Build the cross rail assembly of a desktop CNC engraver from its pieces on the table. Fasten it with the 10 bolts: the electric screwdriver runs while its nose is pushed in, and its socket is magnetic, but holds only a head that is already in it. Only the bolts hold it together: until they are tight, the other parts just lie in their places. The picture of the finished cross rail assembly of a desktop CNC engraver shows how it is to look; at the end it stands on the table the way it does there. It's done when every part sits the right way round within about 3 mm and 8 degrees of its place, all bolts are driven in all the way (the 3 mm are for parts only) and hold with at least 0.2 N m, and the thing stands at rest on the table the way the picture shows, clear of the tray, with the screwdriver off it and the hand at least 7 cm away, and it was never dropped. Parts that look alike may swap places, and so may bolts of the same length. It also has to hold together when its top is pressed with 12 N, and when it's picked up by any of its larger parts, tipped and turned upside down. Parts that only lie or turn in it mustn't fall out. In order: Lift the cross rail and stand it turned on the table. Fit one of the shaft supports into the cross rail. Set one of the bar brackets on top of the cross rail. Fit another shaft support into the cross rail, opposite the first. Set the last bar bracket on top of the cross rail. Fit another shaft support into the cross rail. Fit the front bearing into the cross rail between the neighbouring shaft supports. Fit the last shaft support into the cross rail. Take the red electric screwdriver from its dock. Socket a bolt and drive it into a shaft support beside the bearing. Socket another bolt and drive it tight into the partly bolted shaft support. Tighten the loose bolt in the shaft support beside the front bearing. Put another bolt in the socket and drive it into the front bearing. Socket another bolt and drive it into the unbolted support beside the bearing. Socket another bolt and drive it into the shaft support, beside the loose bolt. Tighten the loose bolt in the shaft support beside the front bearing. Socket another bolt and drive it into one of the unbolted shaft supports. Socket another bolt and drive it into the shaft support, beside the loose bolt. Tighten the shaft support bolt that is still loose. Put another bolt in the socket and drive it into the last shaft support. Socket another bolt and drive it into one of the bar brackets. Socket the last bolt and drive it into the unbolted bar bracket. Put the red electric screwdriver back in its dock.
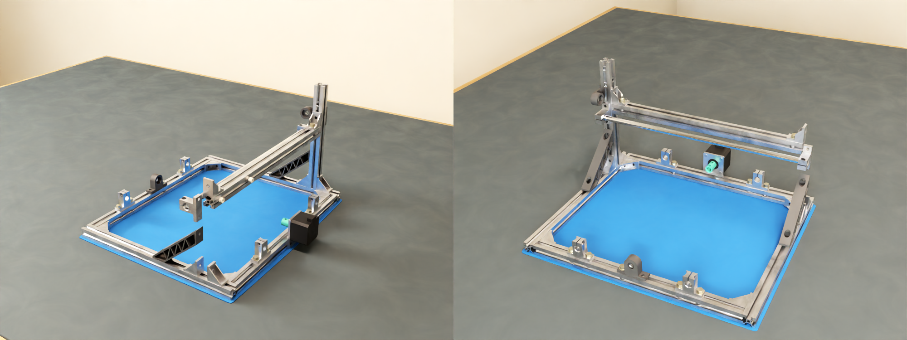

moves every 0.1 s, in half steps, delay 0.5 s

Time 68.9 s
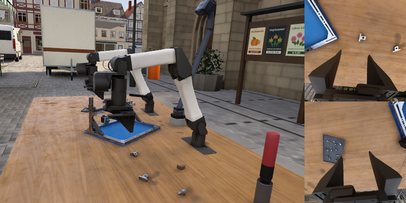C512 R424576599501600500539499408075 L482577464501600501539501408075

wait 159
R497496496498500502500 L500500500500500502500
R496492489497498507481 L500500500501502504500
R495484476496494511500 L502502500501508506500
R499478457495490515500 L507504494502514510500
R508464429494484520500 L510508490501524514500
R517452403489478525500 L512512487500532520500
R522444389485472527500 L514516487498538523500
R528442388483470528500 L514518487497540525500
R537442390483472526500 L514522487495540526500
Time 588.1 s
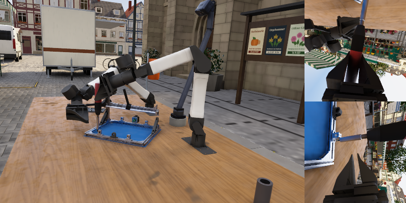C512 R431580502531529409505404472013 L439557502409540507494504400031

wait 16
L476428503
L476442501500500522500
L476454501502500520500
L474460503502500518500
L474462503501500516500
L474464501
L474462503
L476456501502500518500
hold
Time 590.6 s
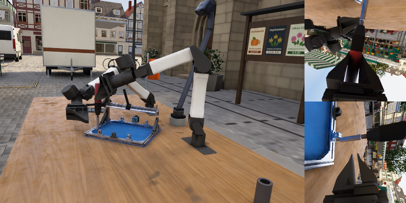C512 R431580502531529409505404472013 L439558503409541507494504400031

hold
hold
hold
hold
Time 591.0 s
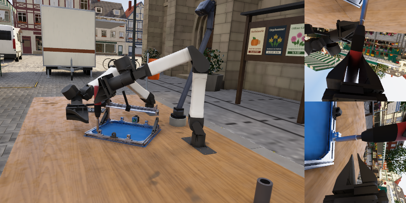C512 R431580502531529409505404472013 L438560502410543506495504400031

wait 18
L478446504500500522500
hold
L478452502
L478458502502500520500
L478458500
L480462502
L484470503501500516500
L490484502500500510500
L496498499501500504500
L500508498500500500500
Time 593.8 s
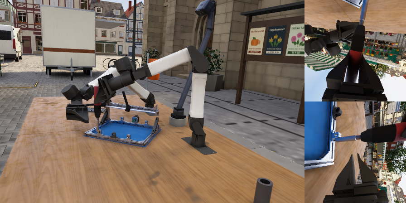C512 R431580502531529409505404472013 L438561502410543506495504400031

L500508502
hold
hold
L500508500
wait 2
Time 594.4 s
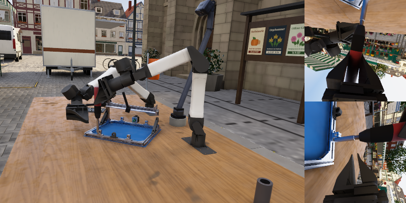C512 R431580502531529409505404472013 L439561502410543507495504400031

hold
hold
hold
hold
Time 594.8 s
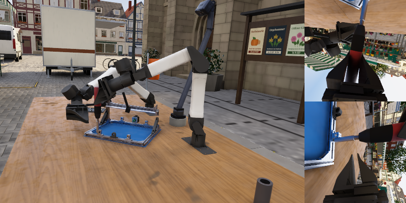C512 R431580502531529409505404472013 L439562502410543506495504400031

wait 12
L502510502500500498500
L510522500498500492500
L520542498499500484500
L538578496498500472500
L556616497497500456500
L576648495496500442500
L592670492496500431500
L596672493496500429500
L596670493
hold
hold
L597668495
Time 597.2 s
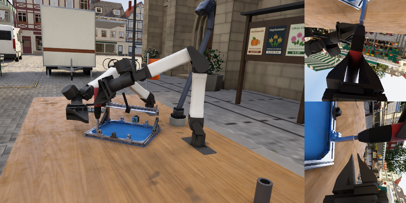C512 R431580502531529409505404472013 L439563502410544506495503400031

hold
hold
hold
L597668495
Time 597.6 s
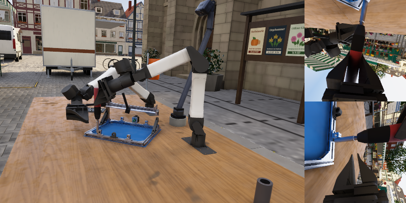C512 R431580502531529409505404472013 L439564502411544506495503400031

L597670495
hold
L593664493497500433500
L581646496496500442500
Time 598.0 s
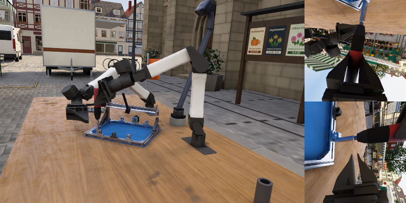C512 R431580502531529409505404472013 L439564502411544506495503400031

L567628499498500449500
L553606498498500458500
L541584500497500466500
L530560498499500476500
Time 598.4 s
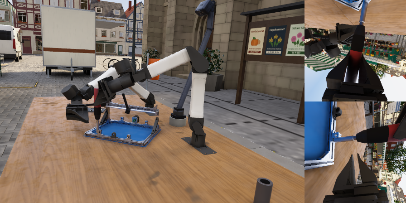C512 R431580502531529409505404472013 L439564502411544506495503400031

L520534498499500484500
L509510502499500494500
L500492502500500500500
L500490502500500502500
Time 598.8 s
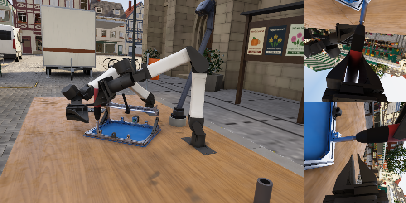C512 R431580502531529409505404472013 L439563503410544507494503400031

hold
hold
hold
L498492502
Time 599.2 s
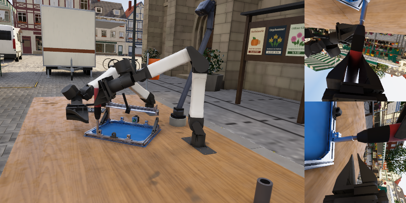C512 R431580502531529409505404472013 L439563503410543507494503400031

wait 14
L496486501501500504500
L490470502500500510500
L484450503501500516500
L480432504502500520500
L481418506501500524500
L480414504
L482410504
L480404504
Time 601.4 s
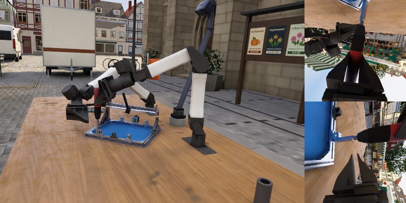C512 R431580502531529409505404472013 L439562502410542507494504400031

L478398504
L480392504
L480390504
L480392504
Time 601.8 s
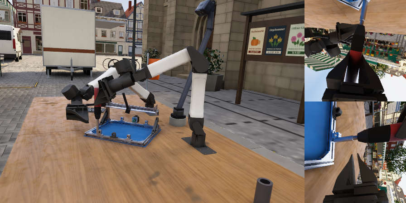C512 R431580502531529409505404472013 L439562503410542506495504400031

L480396504
L482400504
L484406503
hold
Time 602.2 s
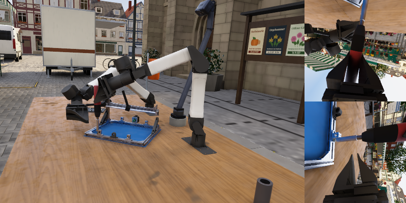C512 R431580502531529409505404472013 L438558503410543506495504400031

L483416506
hold
L482416504
hold
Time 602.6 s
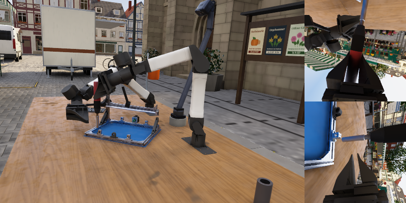C512 R431580502531529409505404472013 L438554502410543506495504400031

hold
hold
hold
hold
hold
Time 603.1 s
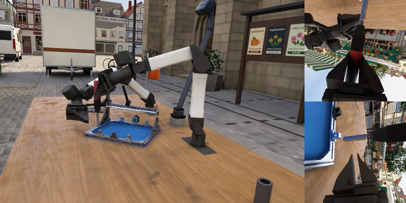C512 R431580502531529409505404472013 L438554503410543507494504400031

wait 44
R495494503500502500500 L482426504501500524500
R487488507500504502497 L482436504
R478492513504508501507 L482438502
R464500524508514500500
R444502538514524499500 L484440503
R428502549520530498500
R419502561524534497500
R416506568526536497500
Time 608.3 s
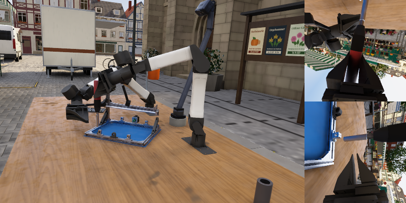C512 R430580502530529409505404471010 L438554503410543507494503400031

R417510576526536497500 L481434506503500524500
R423514581527536494500 L478430511503500526500
R432516587527536494500 L470420522506502529500
R437516594529536494500 L460410537511502534500
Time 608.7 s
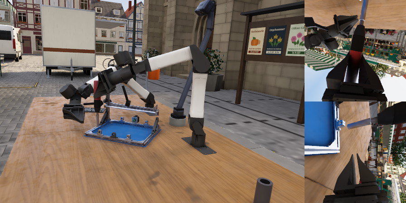C512 R419583509516539409498408460010 L438554503410543507494504400031

R443516601529534492500 L451394561519504541500
R442514608531534492500 L444378585526506548500
R450514614531534492500 L448364604533510551500
R459512619531532492500 L456356615537512552500
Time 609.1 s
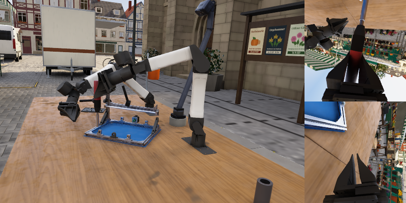C512 R406587522499553415485416448010 L438554504410543507494504400031

R467510621531532490500 L467352617539514551500
R470506622533530489500 L477350619541514549500
R478506625532530487500 L486354621542516547500
R487506627532530487500 L494358622544516544500
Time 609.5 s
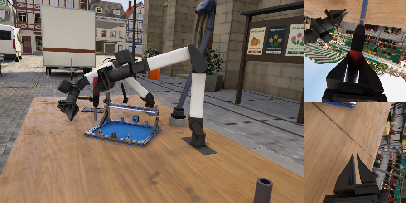C512 R395591539486567427469427439010 L433547516406532514490515402031

R494502630532528487500 L506372621544518538500
R504500630532528487500 L518390619545518530500
R512498630534526485500 L528422617540520518500
R523498634533526483500 L533452614537518509500
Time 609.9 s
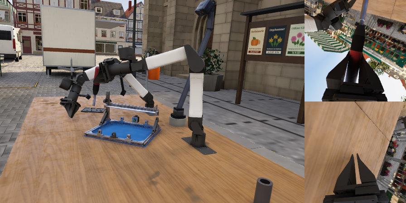C512 R390594560480580444453442434010 L431536535405516526480532407031

R528496637533524481500 L538478609533518500500
R532494636533524479500 L541496604529516492500
R539492633531522480500 L547512599526514489500
R546488627531522480500 L550526594524514487500
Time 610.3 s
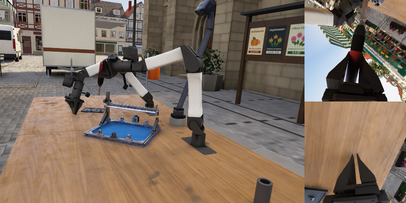C512 R389596581479591464438459433010 L434532554407507537470548417031

R544484607525518483500 L546522578520512490500
R539486584522514485500 L537508560519508492500
R532488555514508489500 L522482538
R523492532 L509462525516502507500
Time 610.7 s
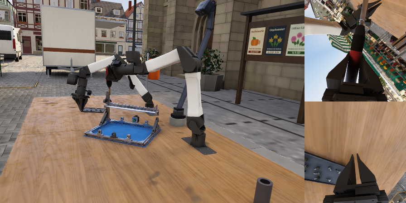C512 R393596604487598485424480438010 L441540571413514547470560426031

R513492516504502497500
R510492508 L494450511
hold
hold
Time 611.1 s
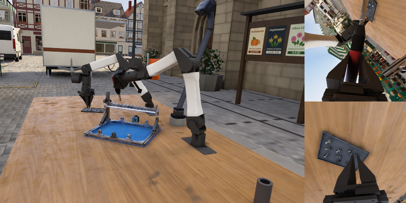C512 R399595619495600499418495443010 L449551581418524552474566430031

hold
hold
hold
hold
hold
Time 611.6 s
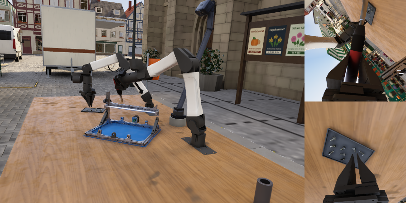C512 R400595620496600500417497444010 L450552582419524553474566430031

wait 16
R505492505
hold
R505498503 L492440510515500515500
R504510499500498498500 L492426510518500519500
R502520502500498498500 L492420512
R503528504500496498500
R507536503499494496500 L492420510518500521500
R507540505 L492420510518500521500
R507538505
R507532505
R507524503
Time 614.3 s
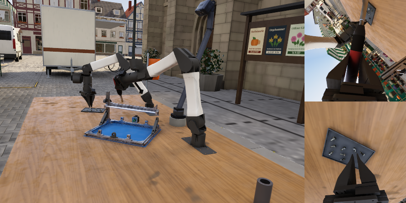C512 R400596620496600500418497443010 L450552582419524553474566430031

R507520503
R505518503
hold
hold
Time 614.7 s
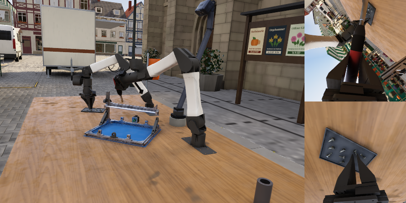C512 R401600620497600500419497441010 L450552582419524553474566430031

R504512501500498498490
hold
R507512503499500496500
hold
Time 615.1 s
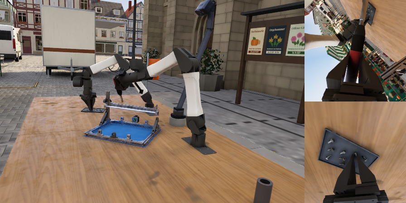C512 R401602621497600500419497441010 L450552582419524553474566430031

hold
hold
hold
hold
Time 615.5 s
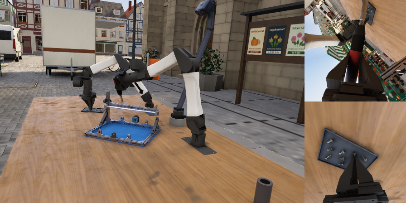C512 R401602621496600499419497441002 L450552582419524553474566430031

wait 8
R504510501
R502500500500500500500
R498490500500500502500
R496478501
R496468501499500504500
R495458503499502504500
R498458502496502503500
R509464502494504499500
R524474505491508496500
R537484509488510492500
